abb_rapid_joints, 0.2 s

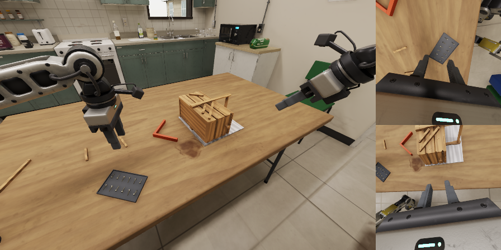R joints 78 70 -54 110 -86 79 1, 475 -269 290, 45 36 -82, 62 -78 0, 31. L joints 93 52 -82 111 -85 99 -22, 412 214 202, 0 0 -100, -99 -17 0, 46. Torso joints 359. Base. Camera 126 2 484, 78 2 -62, 2 -100 0
T_ROB_R: MoveAbsJ [78.2,70.0,-54.4,110.2,-86.0,79.2,1.2], vmax, fine, tool0;
T_ROB_R: g_MoveTo 31.2;
T_ROB_L: MoveAbsJ [92.7,52.5,-82.1,110.8,-85.1,98.9,-21.7], vmax, fine, tool0;
T_ROB_L: g_MoveTo 46.2;
Set_torso [359.4];
Set_base [0.0,0.0,0.0];

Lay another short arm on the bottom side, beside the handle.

T_ROB_R: MoveAbsJ [78.2,70.4,-54.4,110.5,-86.0,79.3,1.5], vmax, fine, tool0;
T_ROB_L: MoveAbsJ [92.7,52.2,-82.2,110.6,-85.1,99.0,-21.6], vmax, fine, tool0;
Set_base [20.3,1.5,6.9];
